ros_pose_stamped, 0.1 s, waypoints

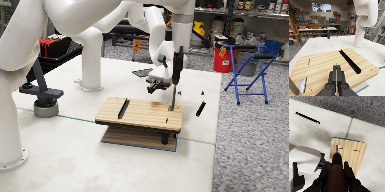R 531 56 281, 0 1 -100, 26 -97 -1, 33. L 436 81 156, -26 -95 -19, -96 26 1, 2. Camera 670 -1010 610, -22 89 -40, 96 26 5
right_pose: {position: {x: 0.5308, y: 0.0563, z: 0.2810}, orientation: {x: -0.991, y: -0.132, z: 0.001, w: 0.004}}
right_gripper: {position: 0.0334}
left_pose: {position: {x: 0.4361, y: 0.0815, z: 0.1557}, orientation: {x: 0.469, y: -0.611, z: 0.385, w: 0.508}}
left_gripper: {position: 0.0017}

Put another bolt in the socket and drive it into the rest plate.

right_pose: {position: {x: 0.5304, y: 0.0562, z: 0.2800}, orientation: {x: -0.992, y: -0.124, z: 0.002, w: 0.004}}
right_gripper: {position: 0.0000}
left_pose: {position: {x: 0.4360, y: 0.0825, z: 0.1559}, orientation: {x: 0.472, y: -0.612, z: 0.384, w: 0.506}}
left_gripper: {position: 0.0000}
